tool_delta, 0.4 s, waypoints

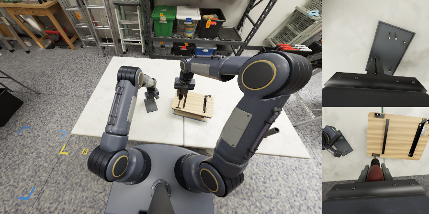R 132 543 429, -1 100 -1, 99 0 -10, 35. L -74 783 550, 0 100 0, -88 0 -47, 2. Base. Camera 798, 0 85 52, 100 0 0

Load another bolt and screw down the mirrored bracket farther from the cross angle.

R499501505501500500466 L500500501500500500499 B500500500
